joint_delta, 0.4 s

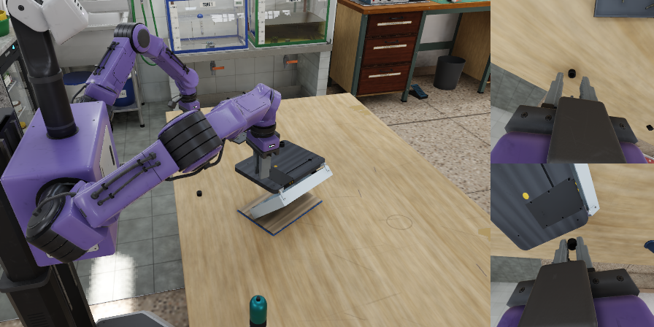R joints 124 4 59 75 -21 -91 67, 520 20 219, -1 0 -100, 27 -96 -1, 18. L joints 146 41 -37 86 6 -51 -8, 373 636 63, 0 0 -100, 44 -90 0, 34. Torso joints 681. Base. Camera 292 -844 827, 17 82 -55, 98 -22 -1

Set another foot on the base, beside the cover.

R453468489389500474468494
